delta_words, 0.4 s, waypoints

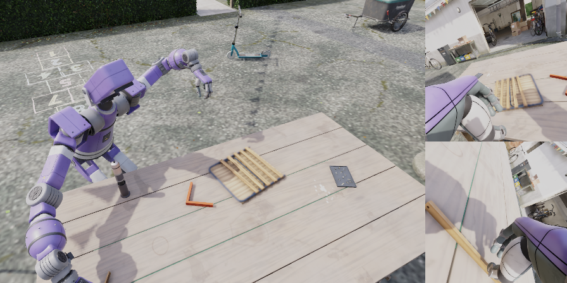R -417 1021 322, -3 91 -41, 100 0 -7, 17, tips 16 34 122, 23 67 125, 6 66 124, -10 40 62. L -61 751 1284, -5 97 -24, -82 9 56, 24, tips 15 -27 124, 24 -66 125, 7 -67 125, -10 -40 66. Base. Camera 1063, -1 64 76, 100 1 0

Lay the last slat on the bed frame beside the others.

R left 2 down 23 tipaway 0 close 15t500508498i500493498m500493499r500501495 L close 1t500500500r500500500 B500500500
